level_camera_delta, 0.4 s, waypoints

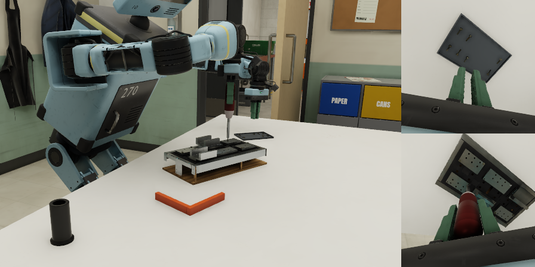R 102 202 1234, -1 100 1, -6 0 -100, 34. L 246 335 1601, -4 100 -8, -74 -8 -67, 12. Base. Camera 422, 0 25 97, 100 -2 0

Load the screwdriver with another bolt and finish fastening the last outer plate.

R500499500500500500467 L494551510508535494500 B500500500
